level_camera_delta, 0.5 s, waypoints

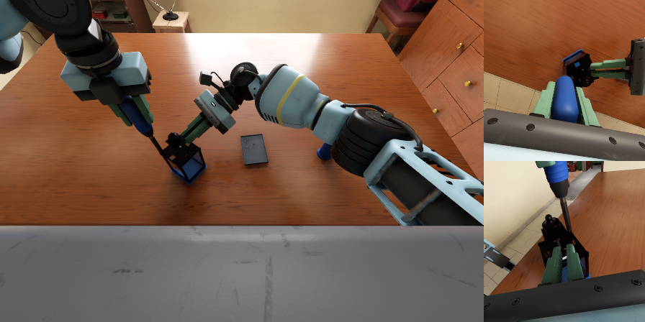R -143 408 310, -75 41 -52, -57 0 82, 9. L -214 299 276, 0 100 0, 99 0 17, 31. Base. Head 0 60. Camera 1297, 0 87 50, 100 0 0

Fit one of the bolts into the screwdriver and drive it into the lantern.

R500500500500500500501 L499507498499500500469 B500500500 E499499
